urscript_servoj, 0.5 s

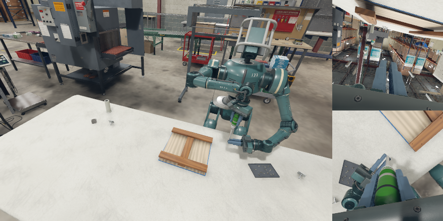R joints 97 16 -85 93 97 -96 110, 433 -7 1032, 1 0 -100, -53 -85 0, 31. L joints 21 30 -39 92 117 -50 96, 433 3 879, 9 -99 -11, 100 9 0, 7. Torso joints 392. Base. Camera 1264 -148 1595, -78 -27 -56, -35 94 4
servoj([1.6910, 0.2756, -1.4873, 1.6286, 1.6859, -1.6819, 1.9181]) # right
rq_move(183) # right
servoj([0.3609, 0.5159, -0.6865, 1.6083, 2.0408, -0.8806, 1.6726]) # left
rq_move(239) # left
set_torso([0.392])
set_base([0.000, 0.000, 0.0000])

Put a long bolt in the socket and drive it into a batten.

servoj([1.6833, 0.4967, -1.4510, 1.8513, 1.7039, -1.7081, 1.6250]) # right
rq_move(255) # right
servoj([0.4904, 0.7227, -0.7433, 1.6951, 1.8959, -0.9370, 1.8951]) # left
rq_move(235) # left
set_torso([0.391])
